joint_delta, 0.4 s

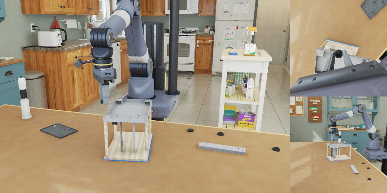R joints -3 37 69 0 74 51, 569 27 200, -1 -1 -100, -74 -67 1, 28. Torso joints 444. Base. Camera 1422 453 484, -92 -29 -28, -30 95 0

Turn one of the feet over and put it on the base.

R467577353505568451473
